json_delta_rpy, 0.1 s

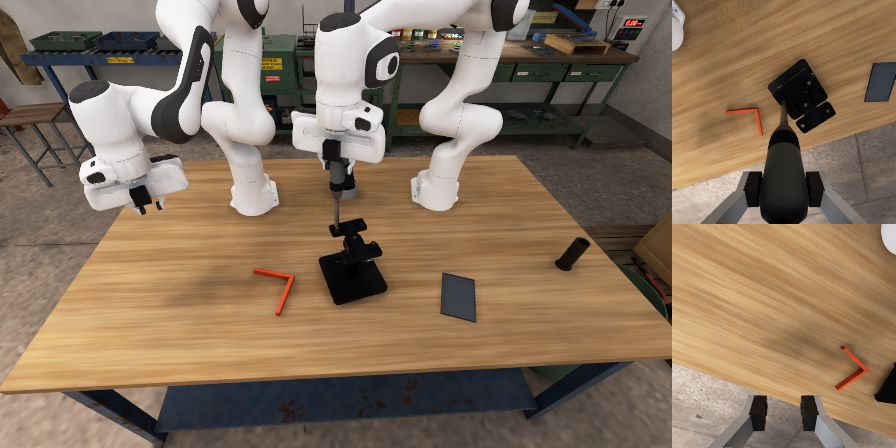R 399 -521 279, 0 -1 -100, -42 91 -1, 28. L 401 -63 388, 0 0 -100, 37 93 0, 36. Camera 991 -105 770, -72 5 -69, 6 100 1

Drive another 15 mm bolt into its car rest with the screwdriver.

{"left": {"position": {"x": -1.5, "y": 0.3, "z": -3.1}, "grip": 0.00}}
